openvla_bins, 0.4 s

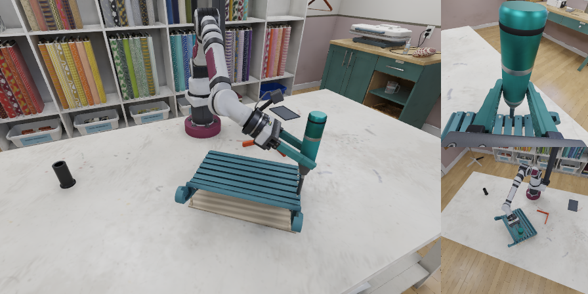R 213 26 561, 85 53 6, -29 54 -79, 38. Camera 564, 0 -83 -56

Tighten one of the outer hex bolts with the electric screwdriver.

127 129 125 128 128 128 0
